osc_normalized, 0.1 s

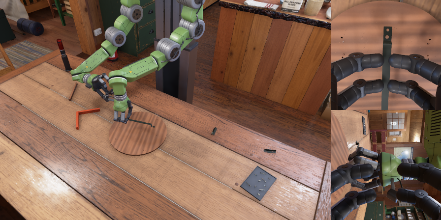R 452 -46 946, 1 100 1, 0 -1 100, 26, tips 18 -21 131, 18 21 131, -18 21 131, -18 -20 131. L 506 84 840, 0 0 -100, -95 -31 0, 4, tips 18 10 130, 18 -10 129, -18 -10 130, -18 10 129. Base. Camera 1108 758 1710, -61 -42 -68, -56 83 0

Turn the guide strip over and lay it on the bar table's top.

[0.000, 0.000, 0.000, 0.000, 0.000, 0.000, 0.58, 0.000, 0.000, 0.000, 0.000, 0.000, 0.000, 0.000, 0.000, 0.000, 0.000, 0.000, 0.000, -0.002, 0.017, -0.068, -0.001, -0.009, 0.008, 0.97, 0.000, 0.000, 0.000, 0.000, 0.000, 0.000, 0.000, 0.000, 0.000, 0.000, 0.000, 0.000, 0.000, 0.000, 0.000]
